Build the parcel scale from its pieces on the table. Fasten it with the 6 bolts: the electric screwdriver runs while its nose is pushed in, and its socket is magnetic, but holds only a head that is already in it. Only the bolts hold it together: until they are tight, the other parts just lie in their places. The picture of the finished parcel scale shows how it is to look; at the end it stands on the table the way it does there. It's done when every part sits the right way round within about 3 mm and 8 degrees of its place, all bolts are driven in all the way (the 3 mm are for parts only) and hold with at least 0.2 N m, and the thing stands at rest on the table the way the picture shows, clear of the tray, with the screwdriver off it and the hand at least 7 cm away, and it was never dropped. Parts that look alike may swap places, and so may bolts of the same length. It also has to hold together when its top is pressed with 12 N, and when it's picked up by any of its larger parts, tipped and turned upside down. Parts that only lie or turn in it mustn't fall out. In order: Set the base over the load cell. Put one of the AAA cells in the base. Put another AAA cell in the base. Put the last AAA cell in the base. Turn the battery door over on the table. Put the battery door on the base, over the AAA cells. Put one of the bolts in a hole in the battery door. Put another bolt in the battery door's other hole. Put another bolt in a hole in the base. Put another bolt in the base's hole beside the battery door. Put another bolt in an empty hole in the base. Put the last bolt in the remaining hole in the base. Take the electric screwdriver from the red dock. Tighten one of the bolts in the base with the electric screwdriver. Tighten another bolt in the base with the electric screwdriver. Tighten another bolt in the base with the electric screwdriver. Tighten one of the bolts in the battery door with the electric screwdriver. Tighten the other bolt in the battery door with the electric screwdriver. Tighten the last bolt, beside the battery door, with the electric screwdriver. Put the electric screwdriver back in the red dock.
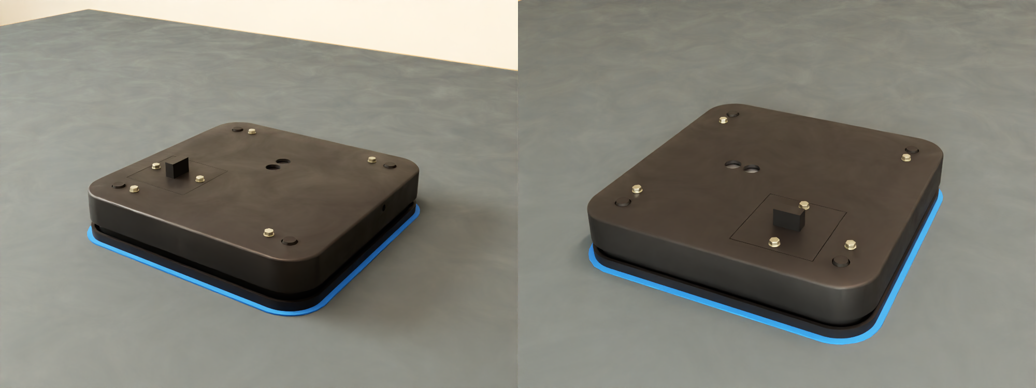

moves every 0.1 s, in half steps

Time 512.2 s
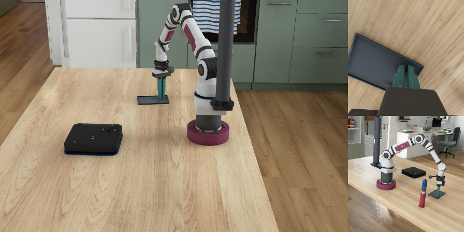C524 R489721809497600498590503544006

hold
hold
hold
R500500500
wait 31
R500500500500500500505
hold
hold
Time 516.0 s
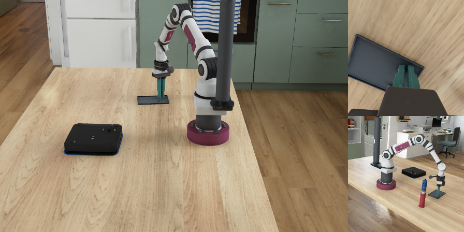C524 R489721810497600498590503544010

hold
hold
R500500498502500500500
hold
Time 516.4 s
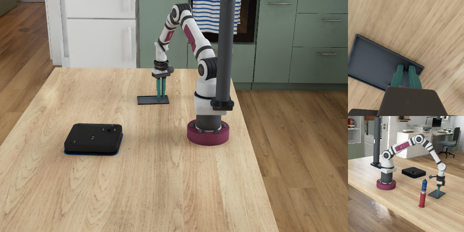C524 R489721809497600498590503544011

R503498495504500503500
R506498493505500503505
R506498493507500504500
R504500493505500503500
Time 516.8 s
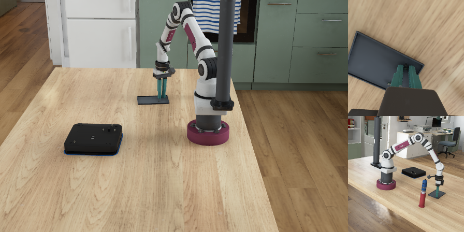C524 R490721808495600502590503544015

R503502495504500503500
R503502496502500500497
R500502498502500500500
hold
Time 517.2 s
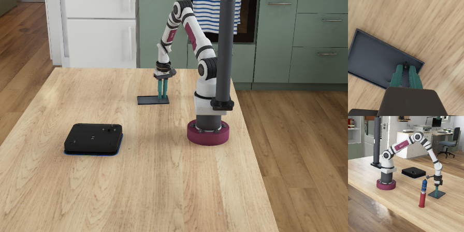C524 R490721807494600505590503544014

R500502500
R500502500
R500502500500500500487
hold
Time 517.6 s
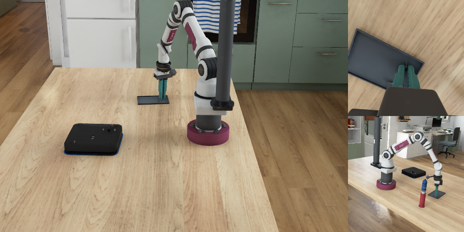C524 R490721807494600505590503544006

hold
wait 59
R500496500
R500490498
R498478498
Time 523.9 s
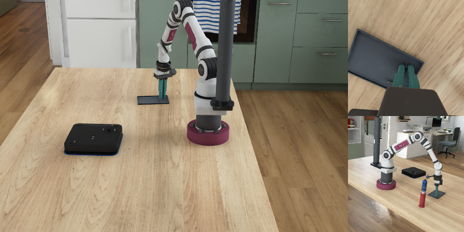C524 R490720807494600505590503544006

R497468495498500500500
R493464484495504503500
R488468467493508505500
R481474443488512508500
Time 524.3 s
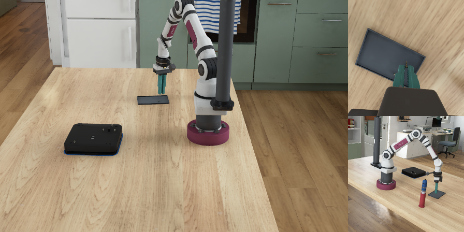C524 R489714804492600503591506542006

R475482423482516511500
R467486410477518514500
R465488403474520515500
R462486396473522515500
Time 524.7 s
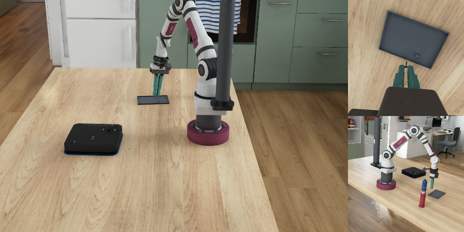C524 R483710787484598491594518528006

R462486394473522513500
R462484396471522512500
R462482396469522512500
R462482396469520512500
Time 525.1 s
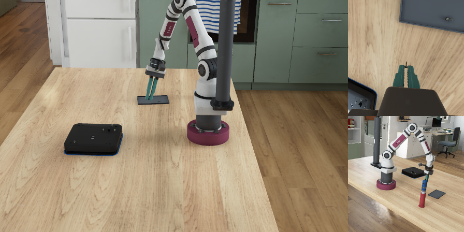C524 R476707766473594477595529508006

R462484396469520512500
R460484396467522510500
R460484396465520509500
R460484396466520507500
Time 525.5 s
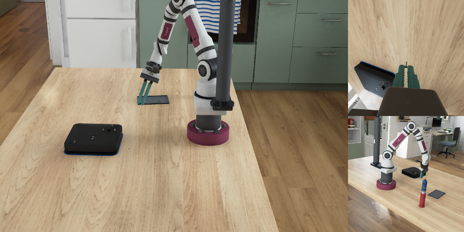C524 R468705745463585463593535488006

R462484396466520507500
R464486397464518507500
R464488395462518507500
R464490397462518505500
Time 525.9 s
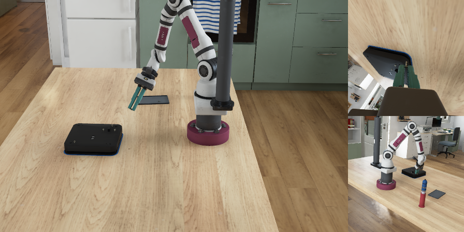C524 R461702724454573450588533467006

R464492397462518505500
R465496399460516504500
R466500397461514502500
R465504399461514502500
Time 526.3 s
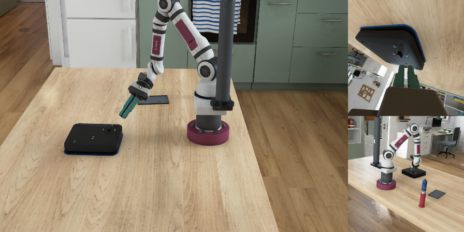C524 R454702703446558438583523450006

R465508399461514500500
R467516401459512500500
R468520404461510500500
R472522415465508499500
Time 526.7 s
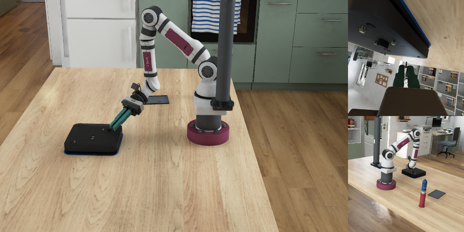C524 R447706682441540430579508439006

R478522428469506500500
R484518450478504500500
R490514469486504499500
R497508485
